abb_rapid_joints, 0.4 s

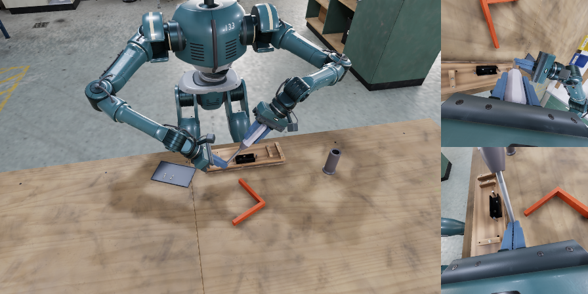R joints 73 38 -93 91 -65 43 -56, 480 -27 75, 0 73 -68, 100 0 0, 0. L joints 73 42 -69 99 -80 71 52, 480 70 189, 1 -60 -80, 0 -80 60, 29. Torso joints 348. Base. Camera 1138 -128 819, -70 10 -70, 16 99 -2
T_ROB_R: MoveAbsJ [73.5,38.1,-93.2,90.8,-64.6,42.8,-56.2], vmax, fine, tool0;
T_ROB_R: g_MoveTo 0.2;
T_ROB_L: MoveAbsJ [72.9,41.6,-68.5,98.6,-79.7,71.2,52.3], vmax, fine, tool0;
T_ROB_L: g_MoveTo 29.4;
Set_torso [348.4];
Set_base [0.0,0.0,0.0];

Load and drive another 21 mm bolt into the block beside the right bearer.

T_ROB_R: MoveAbsJ [73.5,38.0,-93.2,90.8,-64.6,42.7,-56.1], vmax, fine, tool0;
T_ROB_R: g_MoveTo 15.8;
T_ROB_L: MoveAbsJ [72.9,41.5,-68.5,98.6,-79.7,71.0,52.3], vmax, fine, tool0;
T_ROB_L: g_MoveTo 0.3;
Set_base [0.0,-0.1,0.0];
